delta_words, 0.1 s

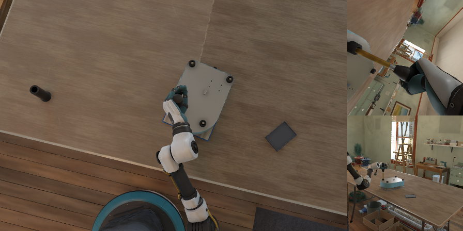R 37 1020 285, 47 25 85, -88 2 48, 0, tips 16 41 122, 21 48 125, 6 45 124, -12 47 121, -27 56 109. Base. Camera 1259, 0 98 19, 100 0 0

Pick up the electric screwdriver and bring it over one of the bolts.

R right 4 down 1 away 1 tipaway 0t504523490i497480489m499495497r500500500l500500500 B500500500
